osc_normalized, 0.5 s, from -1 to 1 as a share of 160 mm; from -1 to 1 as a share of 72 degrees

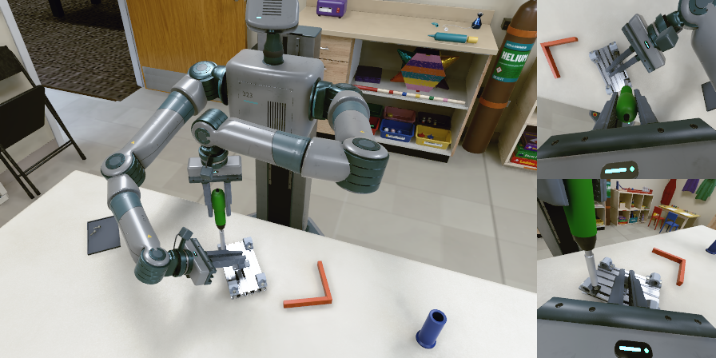R 528 73 61, -70 55 -46, 61 79 0, 10. L 504 11 201, 0 0 -100, 43 -90 0, 36. Base. Camera 1135 379 889, -73 -27 -63, -35 94 1

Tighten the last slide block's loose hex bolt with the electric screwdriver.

[0.000, 0.000, 0.000, 0.000, 0.000, 0.000, 0.85, -0.003, -0.001, -0.061, 0.000, 0.000, 0.000, 0.59, 0.000, 0.000, 0.000]
